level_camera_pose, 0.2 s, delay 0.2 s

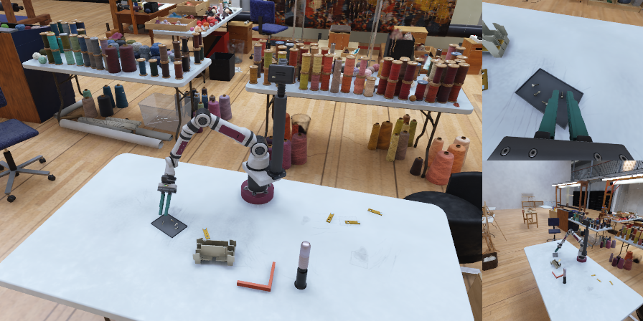R -364 1122 1265, -12 70 -71, -98 1 18, 15. Camera 1174, 0 55 84, 100 0 0
R409780566488570429402501518015

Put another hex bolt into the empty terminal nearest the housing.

R408783563486570430402500519015
